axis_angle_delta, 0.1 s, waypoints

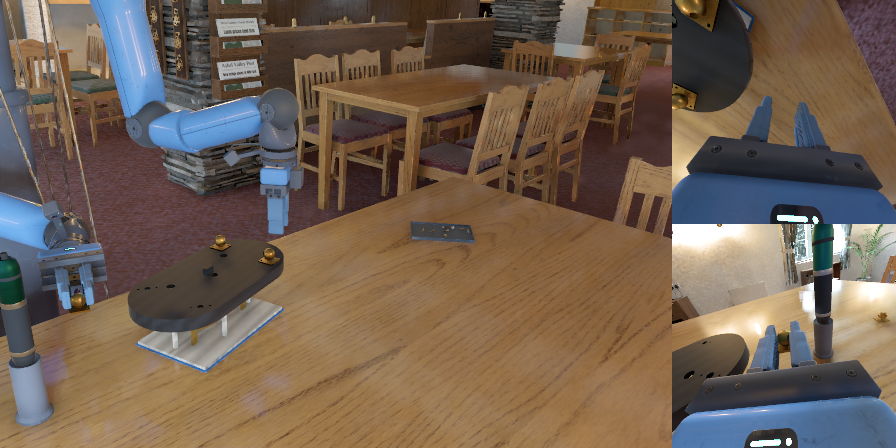R 486 -69 124, 95 -31 -2, -31 -95 -1, 20. L 444 340 118, 1 -1 -100, -64 77 -1, 34. Base. Camera 1306 -345 573, -66 65 -38, 69 72 3

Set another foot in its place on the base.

right position: 0.1 3.5 0.8; rotation: -0.03 -0.26 0.97 13.3; gripper: 0.0
left position: 0.0 0.0 0.0; rotation: 0.37 -0.24 -0.90 0.4
base: 0.0 0.0 0.0
